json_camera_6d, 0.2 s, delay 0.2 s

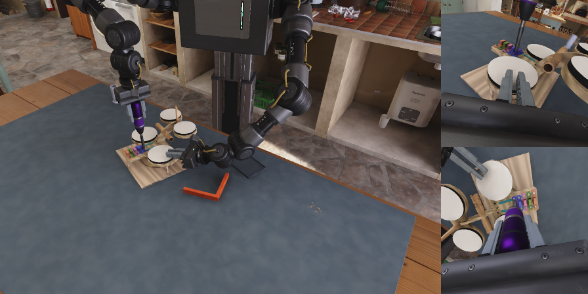R -297 -109 1099, 0 79 62, -82 36 -45, 35. L -187 23 1151, -92 -4 40, 34 -58 74, 8. Camera 823, 0 -78 -62
{"right": {"position": [-0.297, -0.109, 1.099], "rotation": [0.575, 0.506, -0.642, -0.818, 0.356, -0.452], "gripper": 0.035}, "left": {"position": [-0.187, 0.023, 1.151], "rotation": [-0.204, -0.813, -0.545, 0.345, -0.580, 0.738], "gripper": 0.008}}

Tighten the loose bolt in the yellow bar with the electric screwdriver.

{"right": {"position": [-0.315, -0.125, 1.120], "rotation": [0.575, 0.508, -0.641, -0.818, 0.356, -0.451], "gripper": 0.025}, "left": {"position": [-0.186, 0.024, 1.153], "rotation": [-0.212, -0.814, -0.541, 0.345, -0.581, 0.738], "gripper": 0.009}}
